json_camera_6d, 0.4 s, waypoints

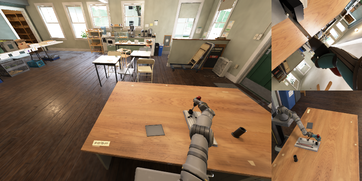R 597 77 850, 73 -35 59, -68 -36 63, 0, tips 30 55 86, 17 30 60, 5 29 59. Base. Camera 732, 0 -80 -60
{"arm": {"position": [0.597, 0.077, 0.850], "rotation": [0.005, 0.864, 0.504, -0.683, -0.365, 0.633], "gripper": 0.000, "thumb": [0.030, 0.055, 0.086], "index": [0.017, 0.030, 0.060], "middle": [0.005, 0.029, 0.059]}, "base": [0.000, 0.000, 0.000]}

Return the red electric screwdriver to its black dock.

{"arm": {"position": [0.597, 0.071, 0.845], "rotation": [0.001, 0.863, 0.504, -0.683, -0.368, 0.631], "gripper": 0.000, "thumb": [0.028, 0.061, 0.082], "index": [0.018, 0.037, 0.045], "middle": [0.004, 0.039, 0.046]}, "base": [0.000, 0.000, 0.000]}
